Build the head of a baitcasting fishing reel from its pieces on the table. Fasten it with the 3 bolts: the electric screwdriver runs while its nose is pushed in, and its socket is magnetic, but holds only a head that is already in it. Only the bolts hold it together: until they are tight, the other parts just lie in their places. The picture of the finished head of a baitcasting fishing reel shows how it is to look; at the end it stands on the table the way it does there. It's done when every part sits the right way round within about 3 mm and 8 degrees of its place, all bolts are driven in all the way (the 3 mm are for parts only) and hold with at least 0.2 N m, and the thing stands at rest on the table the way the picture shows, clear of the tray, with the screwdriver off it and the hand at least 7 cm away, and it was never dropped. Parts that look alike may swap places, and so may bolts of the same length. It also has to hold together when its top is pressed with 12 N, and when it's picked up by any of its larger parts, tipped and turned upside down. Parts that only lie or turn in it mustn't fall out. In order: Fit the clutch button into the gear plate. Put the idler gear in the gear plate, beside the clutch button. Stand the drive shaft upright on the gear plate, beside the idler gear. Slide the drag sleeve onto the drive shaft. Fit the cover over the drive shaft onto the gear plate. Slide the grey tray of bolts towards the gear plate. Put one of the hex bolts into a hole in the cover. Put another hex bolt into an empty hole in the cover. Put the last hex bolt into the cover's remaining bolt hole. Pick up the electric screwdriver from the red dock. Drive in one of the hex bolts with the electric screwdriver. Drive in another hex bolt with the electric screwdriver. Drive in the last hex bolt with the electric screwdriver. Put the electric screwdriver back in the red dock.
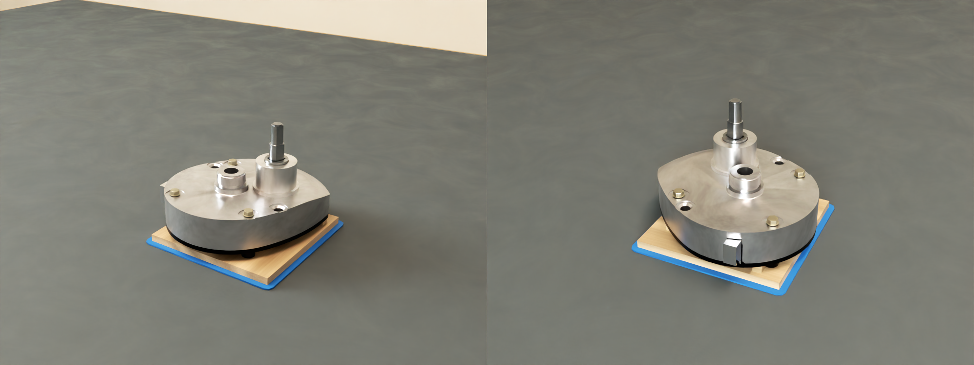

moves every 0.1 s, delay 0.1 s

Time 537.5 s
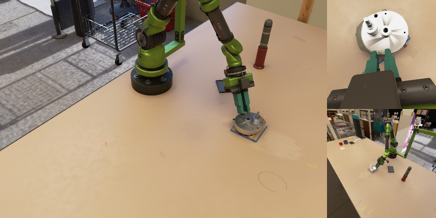C542 R574702472523583449409500459015e518589499

R499483510498494505500
R498488518495485510521
R498494521493478515500
R499497519491473518500
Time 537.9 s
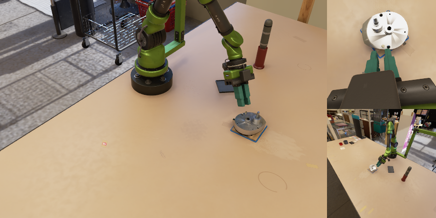C542 R573696476522583448414491449015e514586504

R499499518490472519500
R499500518490472519500
R499501518490471520500e506502502
R499501518490471520500
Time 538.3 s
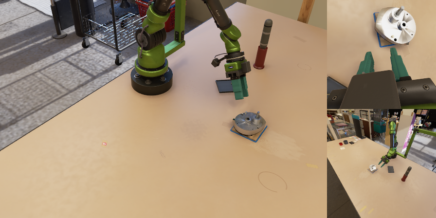C542 R573695484521581445449462423036e516585508

R499500518490472520500
R499500518490473521500
R499501518489473521500
R500501518489472520500
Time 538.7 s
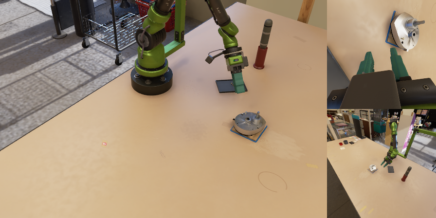C542 R572695492521579442499441419036e519586510

R500500518489473520500
R500500518489473521500
R499500517488473521500
R499500517488474521500
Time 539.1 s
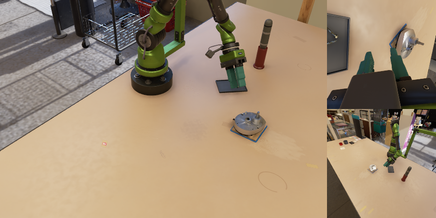C542 R572695501522575438550436441036e523587514

R499500518488474522500
R500500518488474522500
R501500518487475521500
R501501518487475521500
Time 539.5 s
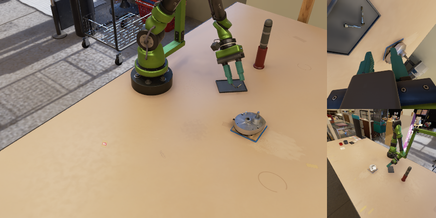C542 R572695508524570433585451480036e528589518

R500501517487476521500
R499501516487478520500
R500503517488481518500
R500504517490484515500
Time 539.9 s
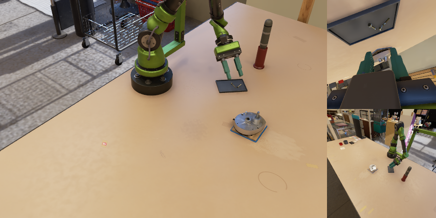C542 R572696516528564429596481520036e533592524

R500508513494489511500e513510508
R500512508497494505500
R500510504499498501500
R500505502
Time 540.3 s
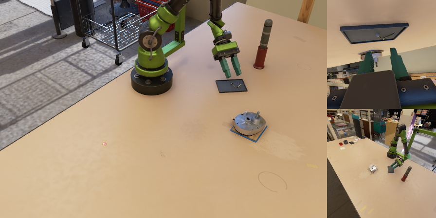C542 R572699522530562427592500538036e539596529

hold
hold
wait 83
R500503499500498501480
R501510497500495501500
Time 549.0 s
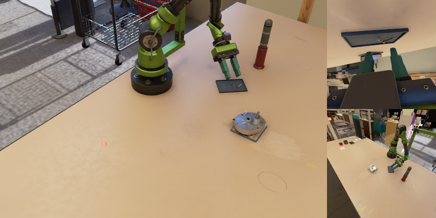C542 R572700522530562427592500538036e540597529

R501514497500495500500
R500514498500497500500
R500510499500498500500
R500505500
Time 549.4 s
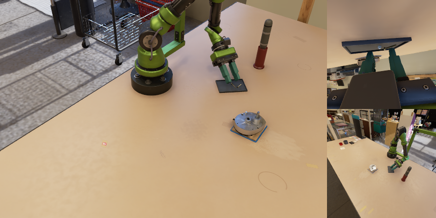C542 R572705521534562429590500544024e543600530

hold
hold
R500500500500500500484
hold
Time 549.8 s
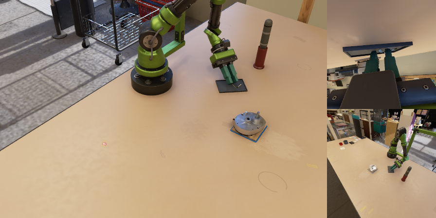C542 R572707521535562429590500545016e544601530

hold
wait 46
R500497500
R500488499
R499479497501502500500
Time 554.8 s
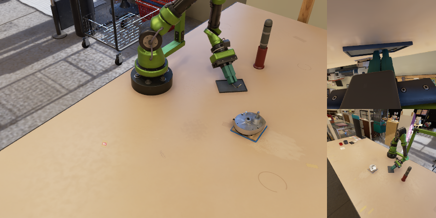C542 R572706521535562429589500545006e543600530

R497474488506508502500
R494474480512515505500
R492477477517521505500
R491481477519525504500
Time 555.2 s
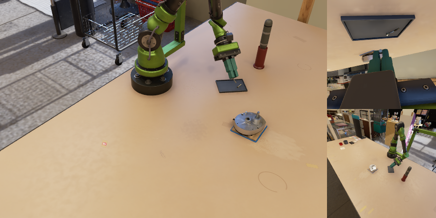C542 R571696516524569432594500533006e530590523

R491485476520526503500
R492489474521526501500
R492493473521526499500
R493495472521525497500
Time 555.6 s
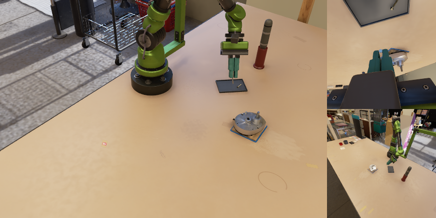C542 R567689505498588452600499495006e515584515

R494497472520525494500
R495499472519526492500e485500483
R496500471519526491500
R498501470518526489500
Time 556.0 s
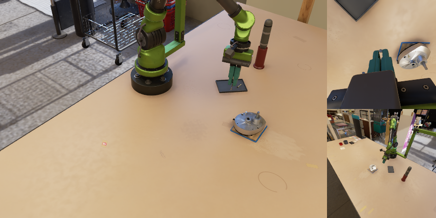C542 R564687493494598484590499457006e507583509

R499501470516526487500
R499501469515525485500
R500501468514525483500
R500502468512525483500
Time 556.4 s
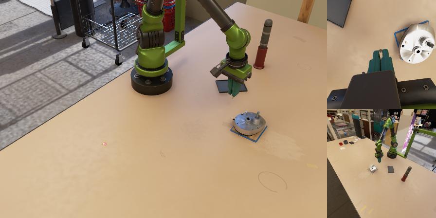C542 R563688479512599509566499425006e501584502

R500503469510524483500
R500504470508523483500
R500507471505519485500e486508481
R500511474503514489500e494509483
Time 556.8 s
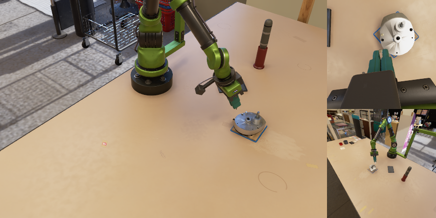C542 R563689465542590515534499406006e493586493

R500515484501508494500
R500515493
R500509498
hold
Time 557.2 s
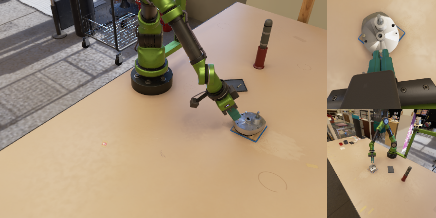C542 R563695458553584510521499402006e491590485

hold
hold
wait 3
R500500500501500500500
hold
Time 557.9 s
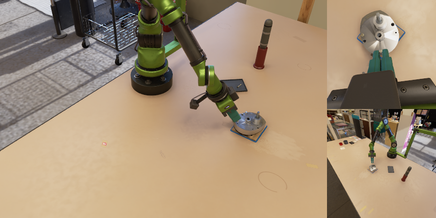C542 R563696458553584510521499402006e491591485

hold
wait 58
R500500499499500499500
R499501499498501499500
Re502499502
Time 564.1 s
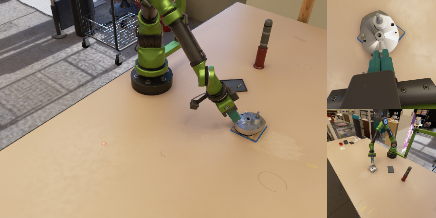C542 R563696457553584511521499402006e491591485

R500501500499500499500
R501502500e504500501
hold
R501501501
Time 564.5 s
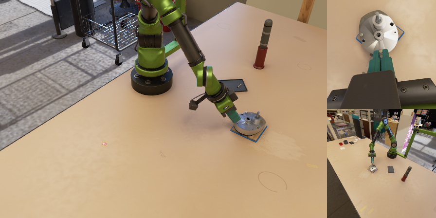C542 R563696457554583509521497402006e491591485

R500501500
R499501500
R499501499
hold
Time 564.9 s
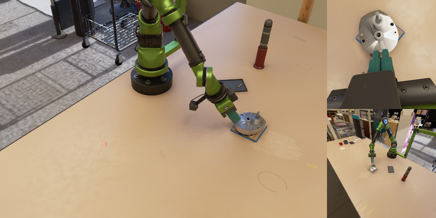C542 R563696457555583509521497402006e492591485

R500501499
R501501500
hold
R501500501
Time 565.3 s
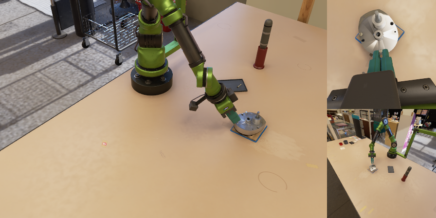C542 R563697457554584509521497402006e492591485

hold
hold
R500501500
R500502500
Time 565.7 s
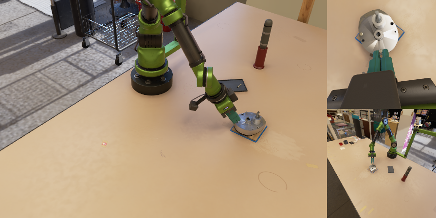C542 R563697457554584509521497402006e492591485

R500504500
R500505500
R500505500
R500504500
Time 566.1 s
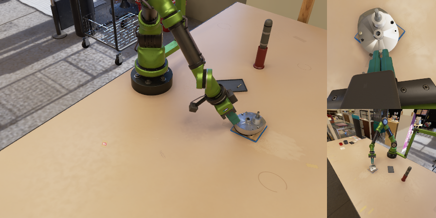C542 R563699457554583509521497402006e492592483

R500505500
R500505500
R500505500
R500504500
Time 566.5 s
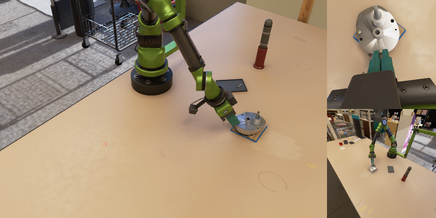C542 R563701457555583509521497402006e492593482

R500503500
hold
hold
hold
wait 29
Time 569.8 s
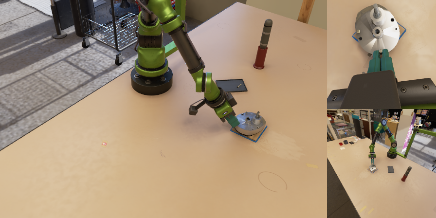C542 R563701457555583509521497402006e491594481

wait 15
R500502500500500500515
R500502500500500500509
hold
R500501500
R499496500
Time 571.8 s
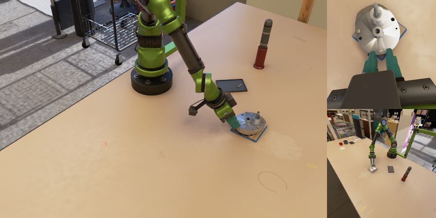C542 R563702457555583509521497402021e491594480

R497486500
R497476500500502501521
R498467503500505503500
R500462507500511507500
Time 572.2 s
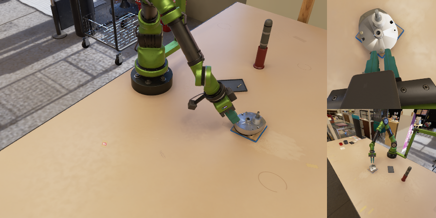C542 R562694457554584507518497402017e491590486

R501458509500518511500
R500456510500523514500
R500456510502526515500
R499457510503528516500
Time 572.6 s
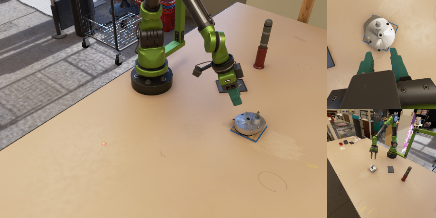C542 R562675461538592494490498401036e496581510

R499457512505529516500
R499457516507530516500
R500458521509530516500
R502460526511530515500
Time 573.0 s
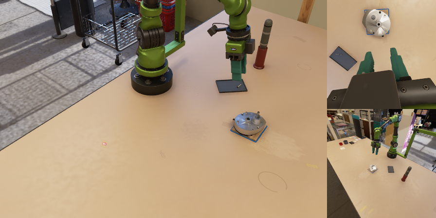C542 R562656468511599490449498414036e496579520

R505465534512529513500
R507474541514529511500
R509489547516530510500
R511505549517530509500
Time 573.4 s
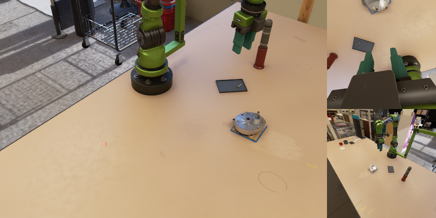C542 R564642483493599508416498445036e499580517

R511520546517529507500
R510531540518529504500
R509538533518529502500e505501497
R509541527518530500500
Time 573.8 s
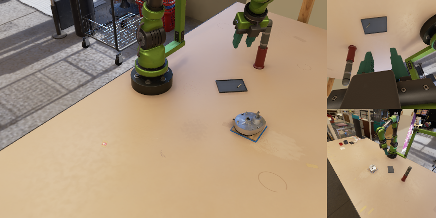C542 R568652502494593537401499487036e503581513

R509543522518530498500
R509545517518530496500
R509546515517530494500
R509545513516529492500
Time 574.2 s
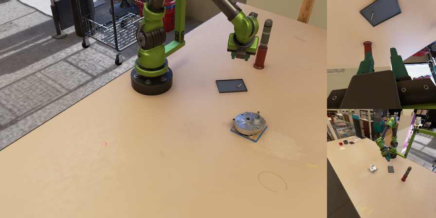C542 R572671512518579558405499531036e505582510

R509543511513527492500
R508542508510524492500
R505538506507517494500
R502533504503510497500
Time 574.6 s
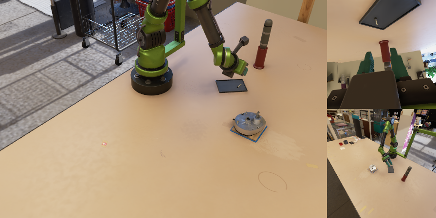C542 R576690517549564560423499564036e509586501

R501526502501504498500
R500520500500501499500
R500511500
hold
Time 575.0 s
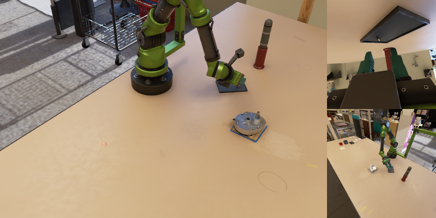C542 R576700518553562558427500568036e515593490

hold
R500500500
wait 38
R501504500500499500480
R503510502500498500500
R504514502500497500500
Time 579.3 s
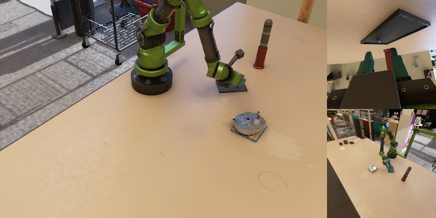C542 R576701518553562558426500568036e516594489

R503514501
R501510500500499500500
R500504500
hold
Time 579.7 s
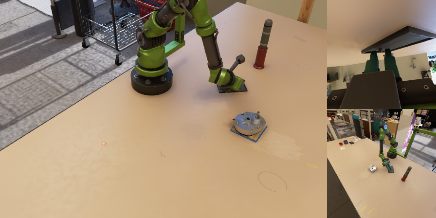C542 R578706519551562560424500565016e520599484

R500500500
R500500500500500500484
hold
hold
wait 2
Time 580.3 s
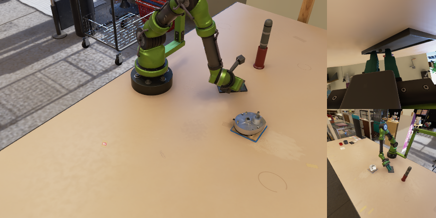C542 R577707519551562560424500565009e520599484

hold
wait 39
R500492500
R499482499
R494477490498503502500
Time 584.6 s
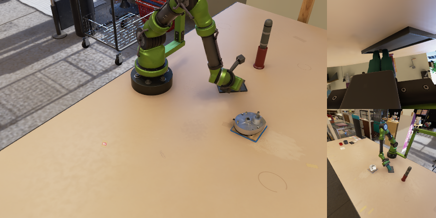C542 R577705519551562560424500565006e519598485

R486477479496507504500
R480480470493513508500
R477484463490519513500
R475485461489522516500
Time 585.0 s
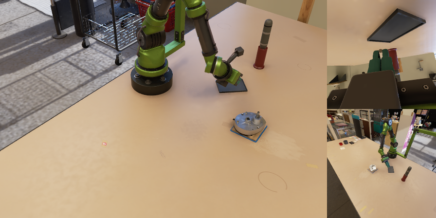C542 R572696510553569549432500573006e510587498

R474486461489523518500
R473487461491524519500
R473488461492524520500
R474489460494524520500
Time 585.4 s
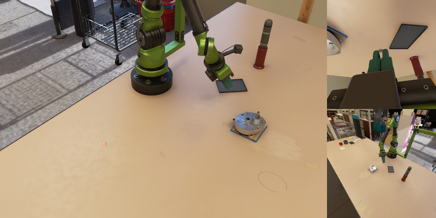C542 R560689493545587520462499592006e498580516

R474491458496524521500
R474494457498524521500
R477498456500523521500
R489501457502523521500
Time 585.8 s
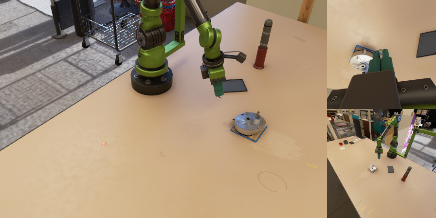C542 R549685475520598502498498600006e497579518

R503503459503523521500
R517505467505523521500
R528507476507523520500
R535507483508523518500
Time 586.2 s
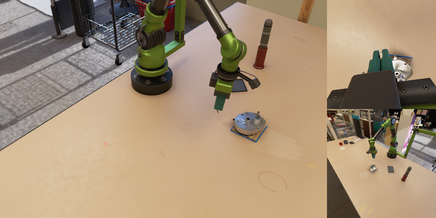C542 R549686458489599507533497594006e511586502

R538506488510523517500e546545463
R538506491511521515500
R537506492511519512500
R534508493509515509500
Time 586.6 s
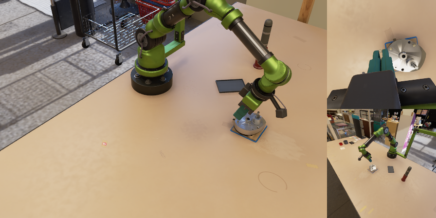C542 R565688452469591528564498577006e532605486

R530510493506510505500
R521513495503505502500
R511515497
R504511499
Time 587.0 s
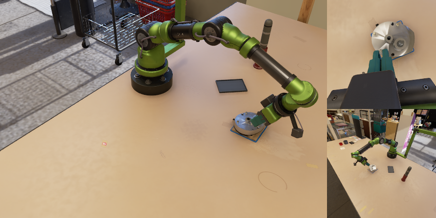C542 R577693449466584542576499565006e542627478

hold
hold
hold
hold
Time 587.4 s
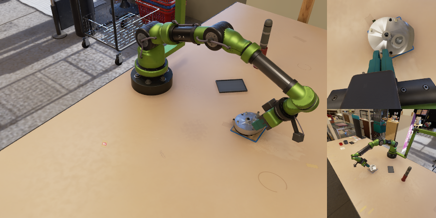C542 R578696449466584542576498565006e543629477

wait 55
R500500500501500500500
R501501500
R501502500501501500500
R501501501501501500500
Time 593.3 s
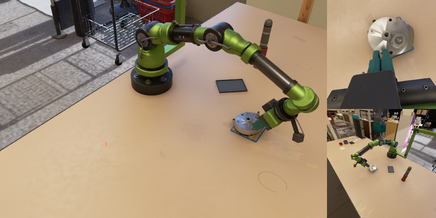C542 R578696449466584542576498565006e543630477

R500501500
R500502500
R500502500
R500502501
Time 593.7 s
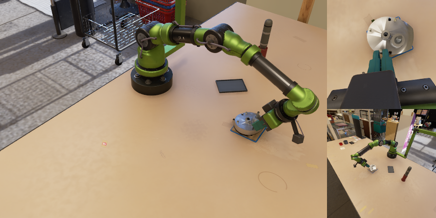C542 R579696449467584543577497564006e543630477

hold
R500500500
hold
R500500499
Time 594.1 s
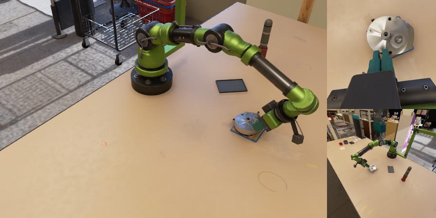C542 R579697449467584543576497564006e543630477

hold
R501500500
R501500501
R500500501
